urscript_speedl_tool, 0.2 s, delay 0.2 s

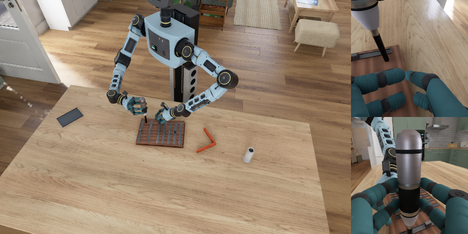R -198 1003 897, 90 0 -43, -43 1 -90, 26, tips 19 -21 130, 19 21 130, -19 21 131, -19 -21 130. L -125 1110 924, -76 58 29, 35 0 94, 0, tips 1 0 132, 19 -13 105, -19 -13 106, -19 13 106. Base. Camera 1166, 0 77 64, 100 1 0

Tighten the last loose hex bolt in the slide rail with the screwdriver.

speedl(in_tool([-0.006, 0.000, 0.001, 0.00, 0.00, 0.00]), a=5) # right
rq_move(230) # right
set_thumb([0.000, 0.000, 0.000]) # right
set_index([0.000, 0.000, 0.000]) # right
set_middle([0.000, 0.000, 0.000]) # right
set_ring([0.000, 0.000, 0.000]) # right
speedl(in_tool([0.000, 0.000, 0.000, 0.00, 0.00, 0.00]), a=5) # left
rq_move(255) # left
set_thumb([0.000, 0.000, 0.000]) # left
set_index([0.000, 0.000, 0.000]) # left
set_middle([0.000, 0.000, 0.000]) # left
set_ring([0.000, 0.000, 0.000]) # left
set_base([0.000, 0.000, 0.00])
